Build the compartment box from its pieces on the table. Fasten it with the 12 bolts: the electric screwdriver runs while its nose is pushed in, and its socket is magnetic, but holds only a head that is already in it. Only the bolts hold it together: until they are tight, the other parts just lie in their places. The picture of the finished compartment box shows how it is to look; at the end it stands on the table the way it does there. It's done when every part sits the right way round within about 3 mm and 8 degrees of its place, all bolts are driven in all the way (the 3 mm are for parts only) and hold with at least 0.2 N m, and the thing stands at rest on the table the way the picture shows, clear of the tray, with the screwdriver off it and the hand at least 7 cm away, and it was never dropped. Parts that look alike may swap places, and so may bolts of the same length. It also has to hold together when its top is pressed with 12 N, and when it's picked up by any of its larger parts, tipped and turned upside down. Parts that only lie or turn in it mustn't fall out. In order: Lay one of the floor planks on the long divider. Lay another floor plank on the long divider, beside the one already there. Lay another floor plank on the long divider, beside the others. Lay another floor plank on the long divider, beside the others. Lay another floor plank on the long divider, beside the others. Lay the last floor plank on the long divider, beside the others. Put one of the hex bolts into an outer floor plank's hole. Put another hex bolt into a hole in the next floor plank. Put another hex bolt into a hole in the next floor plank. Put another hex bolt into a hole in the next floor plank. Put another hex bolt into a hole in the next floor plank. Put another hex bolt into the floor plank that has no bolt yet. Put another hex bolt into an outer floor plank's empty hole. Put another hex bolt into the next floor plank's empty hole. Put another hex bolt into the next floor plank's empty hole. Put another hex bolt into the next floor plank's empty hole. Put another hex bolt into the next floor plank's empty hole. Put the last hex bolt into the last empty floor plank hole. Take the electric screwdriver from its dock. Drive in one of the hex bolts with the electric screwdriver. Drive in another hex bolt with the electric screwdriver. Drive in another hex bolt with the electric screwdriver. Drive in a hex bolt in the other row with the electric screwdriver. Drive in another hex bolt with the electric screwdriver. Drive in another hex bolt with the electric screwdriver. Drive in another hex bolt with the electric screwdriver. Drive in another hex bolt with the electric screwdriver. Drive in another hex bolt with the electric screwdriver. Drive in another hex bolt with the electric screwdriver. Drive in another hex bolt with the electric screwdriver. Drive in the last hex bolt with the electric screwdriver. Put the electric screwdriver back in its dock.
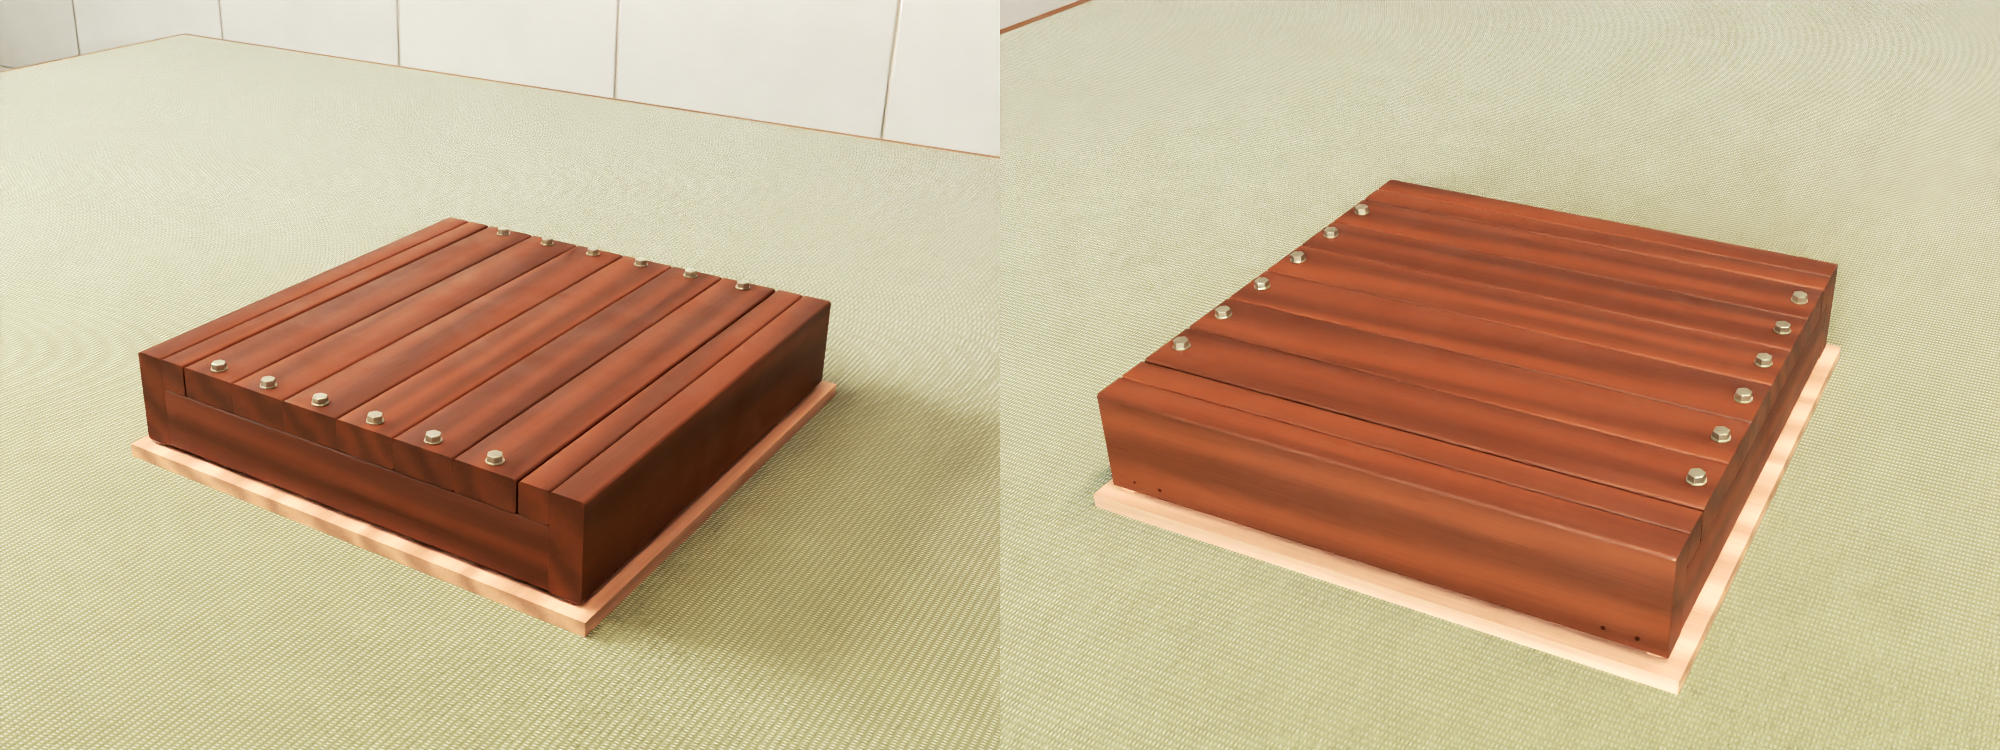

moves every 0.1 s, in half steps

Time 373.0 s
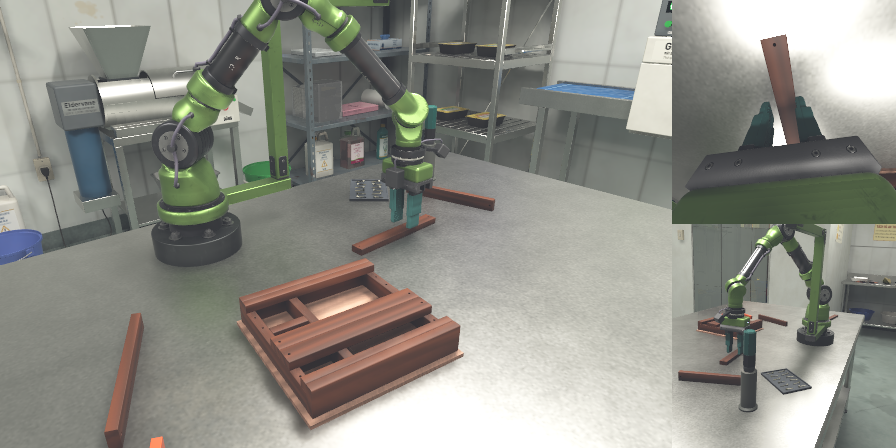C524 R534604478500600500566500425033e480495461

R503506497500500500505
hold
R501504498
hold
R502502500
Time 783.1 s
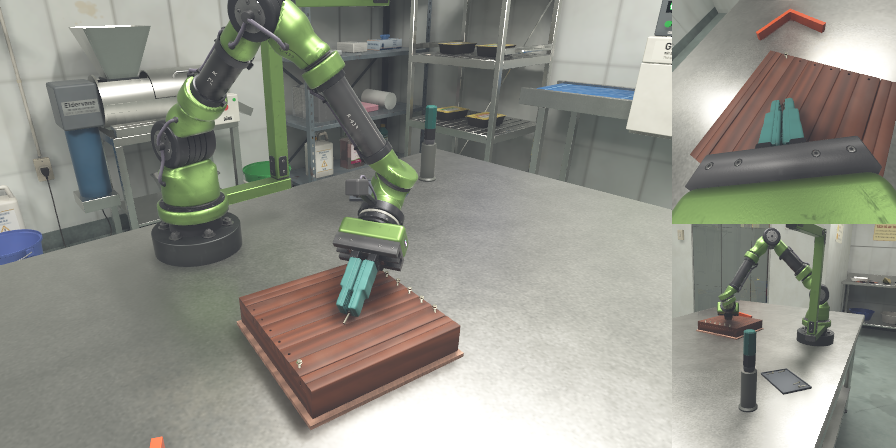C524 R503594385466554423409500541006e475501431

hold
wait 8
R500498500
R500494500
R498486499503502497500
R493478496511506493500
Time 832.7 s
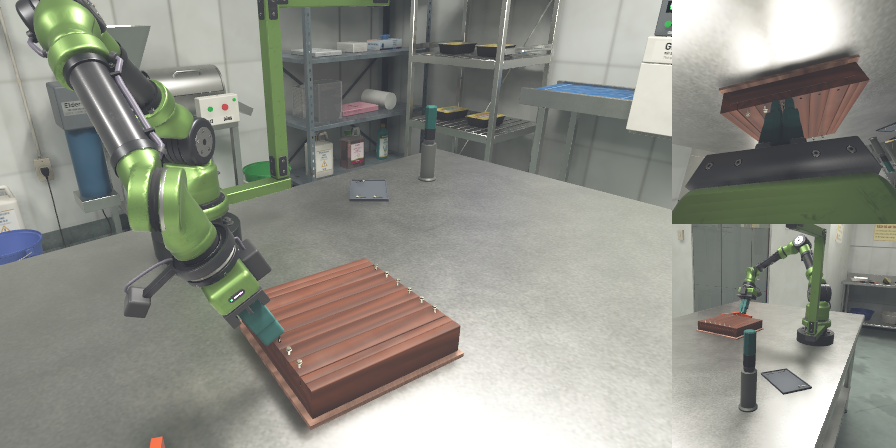C524 R479593372536589528449494586006e418502409

hold
R500504500
hold
hold
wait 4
R500502500
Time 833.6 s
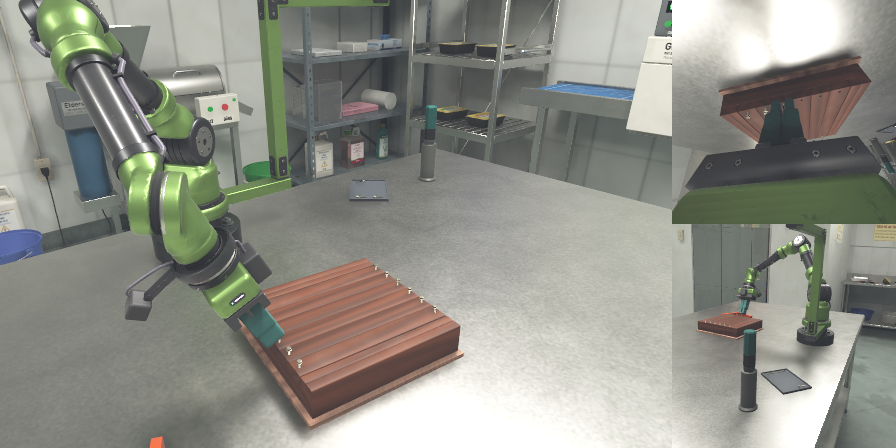C524 R479593372536589528449494586006e418502409

R500504500
R500506500
R500508500
R500508500
R500508500
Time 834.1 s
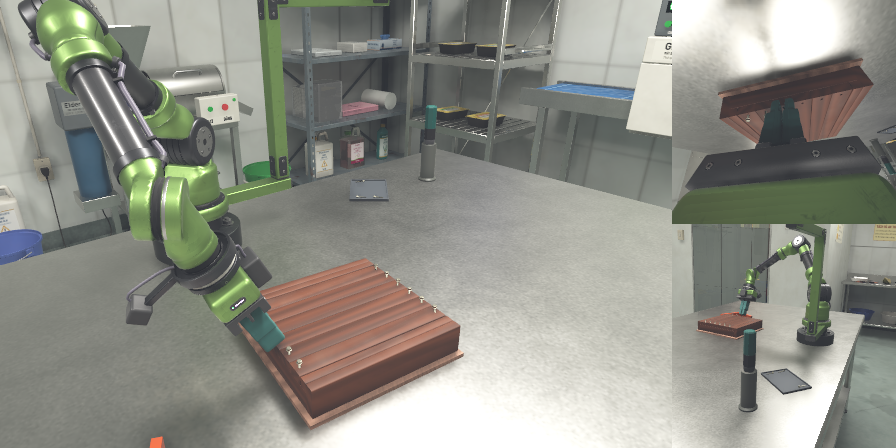C524 R479595372536589528449494586006e418503408

R500506500
R500504500500500500514
R500502500500500500505
hold
hold
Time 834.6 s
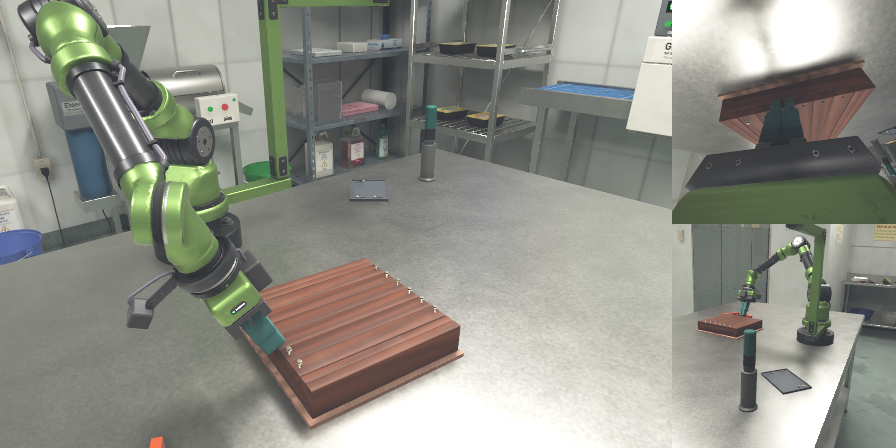C524 R479596372536589528449494586006e418503408

hold
hold
hold
hold
hold
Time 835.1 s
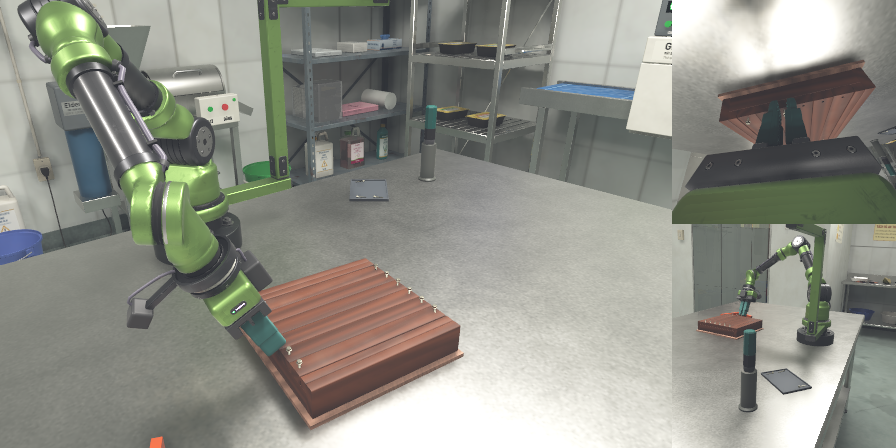C524 R479596372536589528449494586011e418503408

hold
hold
hold
hold
hold
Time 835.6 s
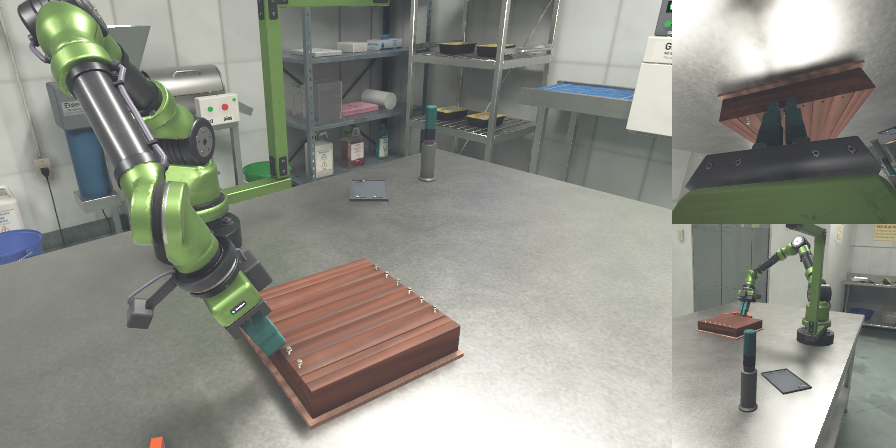C524 R479596372536589528449494586011e418503408

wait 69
R500498500
R500492502500498500500
R503482503500496500500
R515472513498492500500
R529466526499484502500
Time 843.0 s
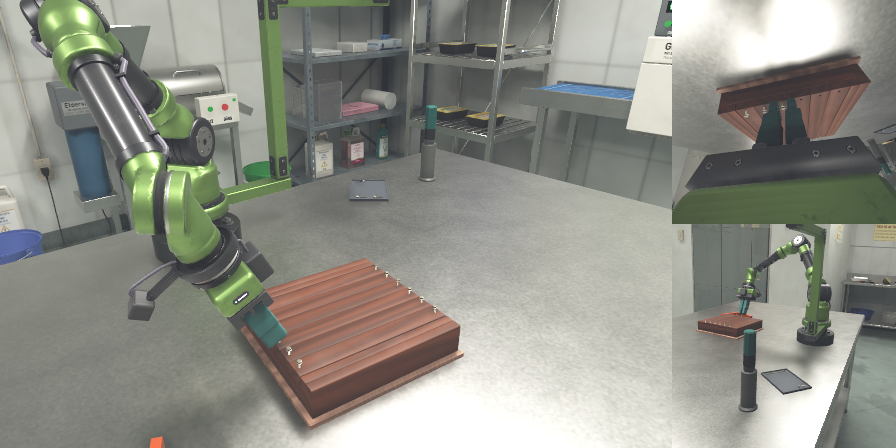C524 R480592373535589529446494584011e419501409

R543462543497474505500
R554460555497466505500
R562460564497462505500
R563464567496460507500
R564470573496458507500
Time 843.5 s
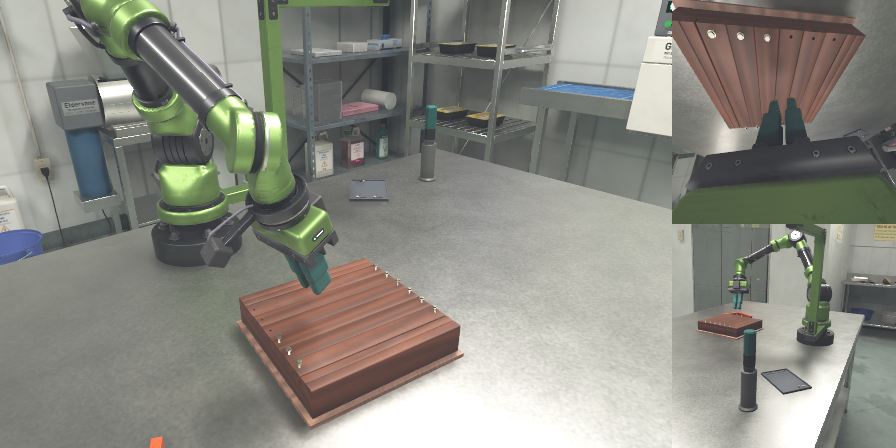C524 R494582387521592534424493564011e429496414

R561474576495458505500
R558478581495458503500
R554482584493458504500
R551486587493458504500
R547490588493458504500
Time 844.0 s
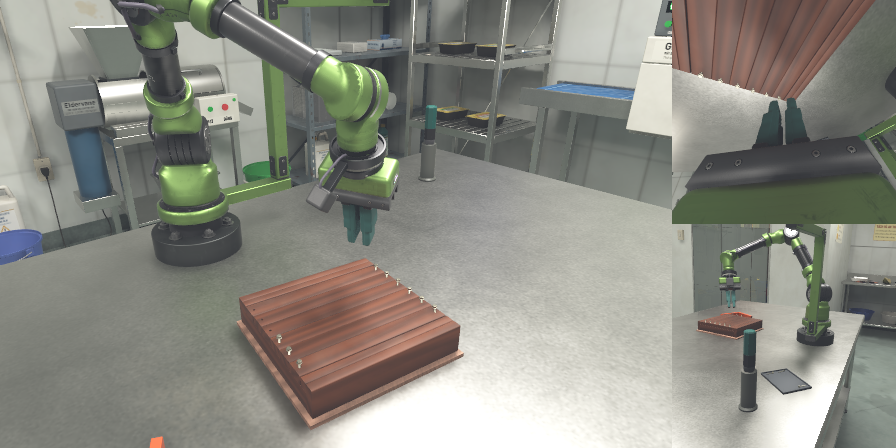C524 R510577409503594533405492531011e441493418

R544492590493456504500
R542496591493456504500
R540498591494458501500
R538500592494460499500
R532504593492458500500
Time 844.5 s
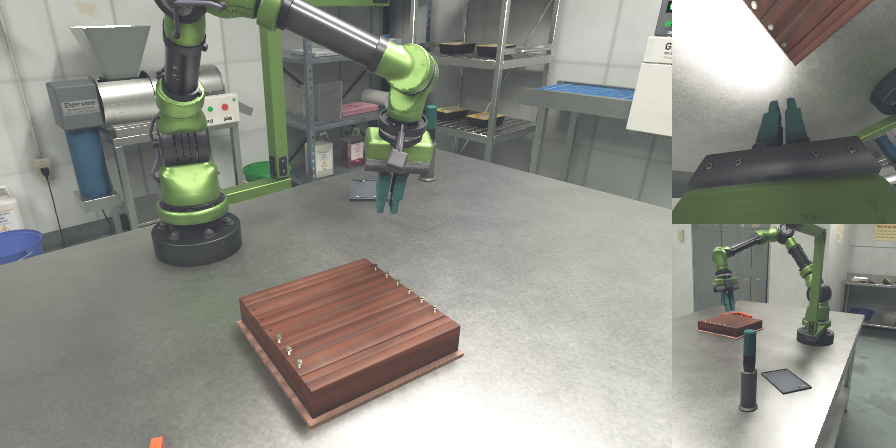C524 R520576433489596525401491492011e454493424

R529506596492458500500
R525508597494458499500
R521508598494458499500
R515510599493458497500
R511512600493460496500
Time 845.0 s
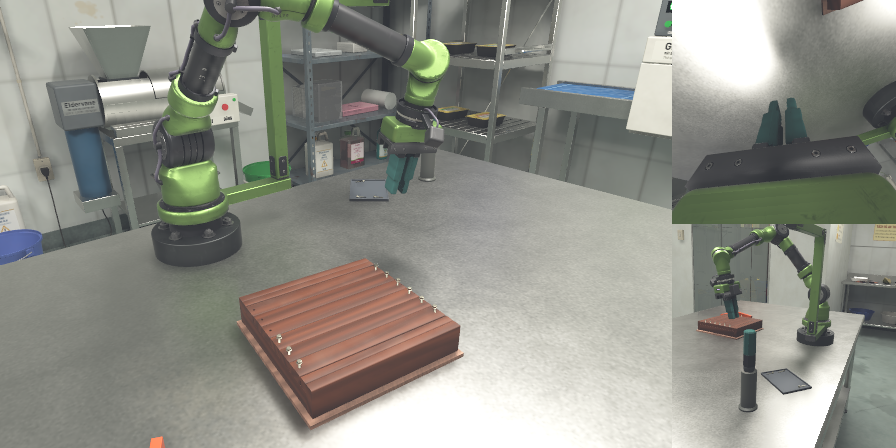C524 R527578459482598512411489455011e467495432

R507516599493460496500
R504518596493458497500
R499520595493458496500
R498522595495460495500
R494524598495460495500
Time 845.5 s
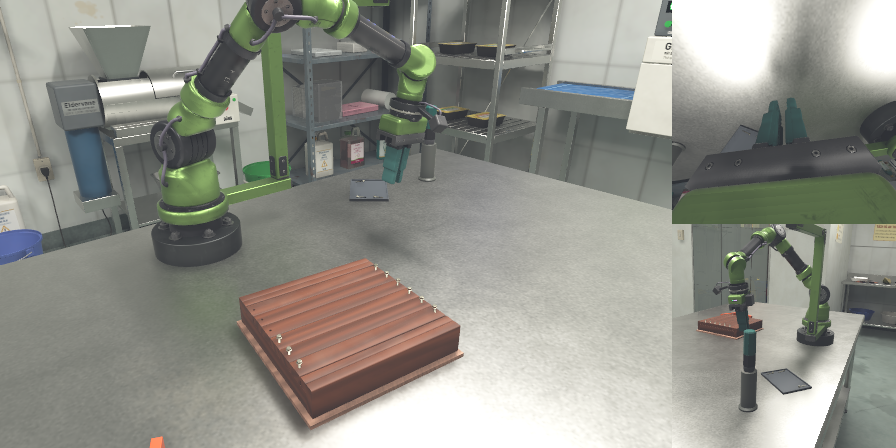C524 R527583485483599499434488426011e478498443

R492526596495460495500
R487532593496460493500
R483536592496460493500e535524551
R478542591497460495500
R475544588497462495500
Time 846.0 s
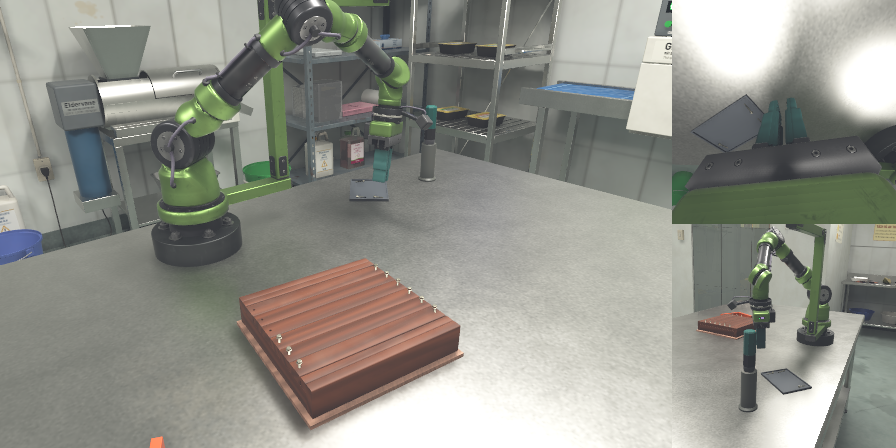C524 R523592510490599489465486407011e488504458

R477542579498464492500
R481536566499470494500
R487528548499478496500
R491518533500486498500
R496508517500492498500
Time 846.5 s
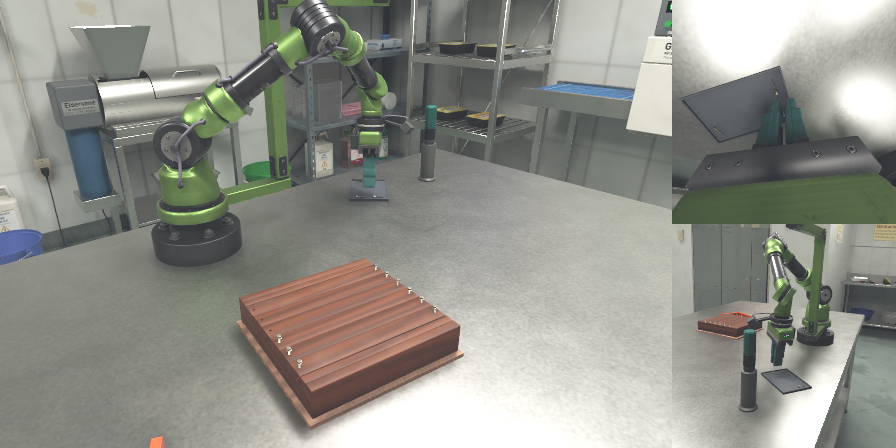C524 R519601526498599486488486402011e493509470

hold
hold
hold
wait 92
R502502500
R506506499
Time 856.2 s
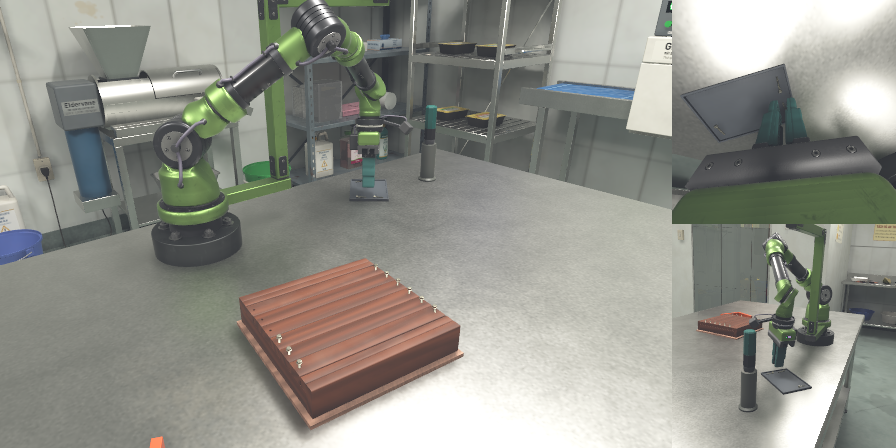C524 R519601527498599486489486402011e493509471

R514510499
R520512497
R524516496
R523518495
R518518496
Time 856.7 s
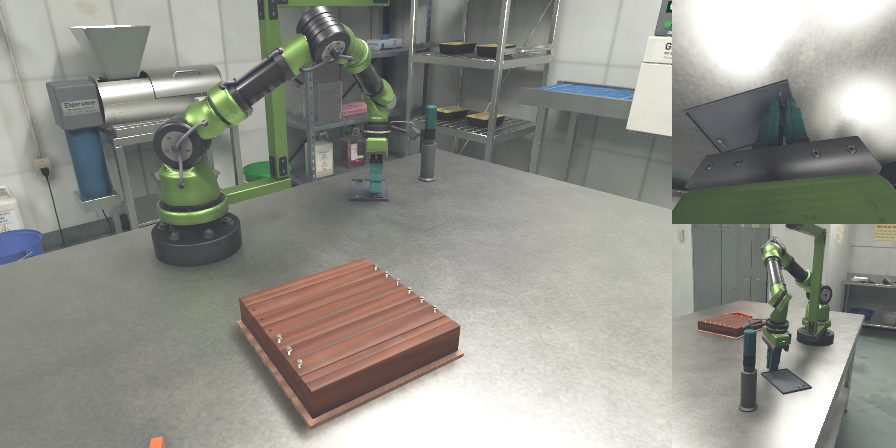C524 R524605526498599486489486402011e495512471

R510516500
R504512501
R502508500
R500504500
hold
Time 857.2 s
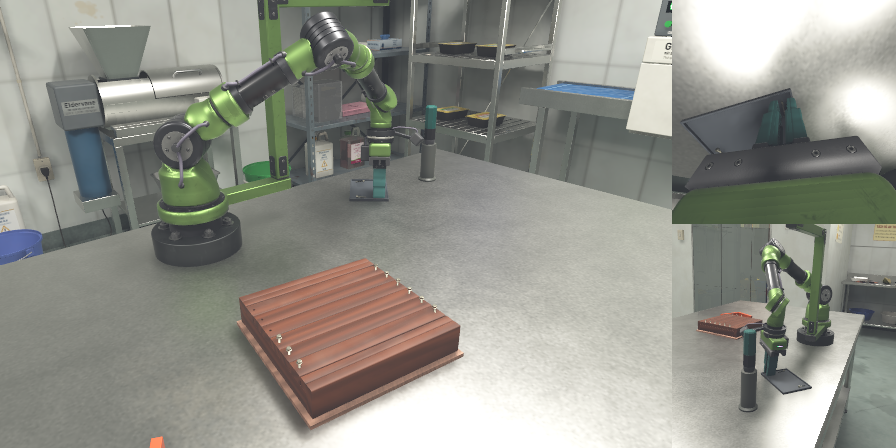C524 R525607526498599486489486402011e496514472

R500502500500498500500
R500500500500498500489
hold
hold
hold
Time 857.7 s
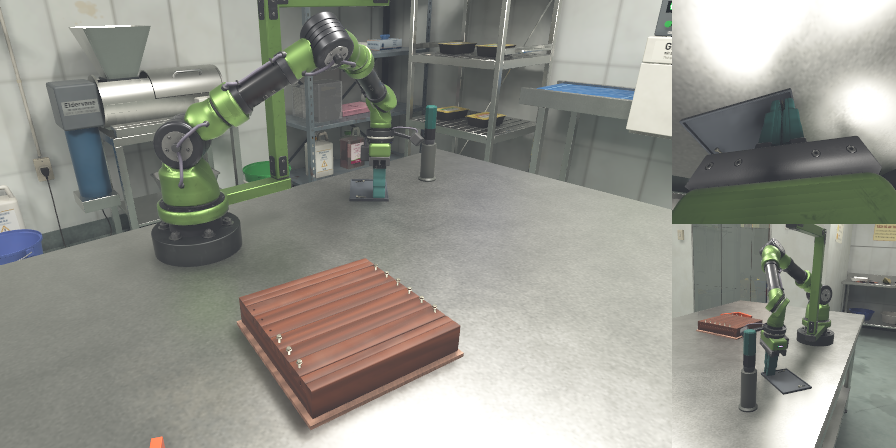C524 R525607526499599486490486402006e496514472

hold
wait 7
R500496500
R500490498
R500482490502506500500
R498474476502516500500
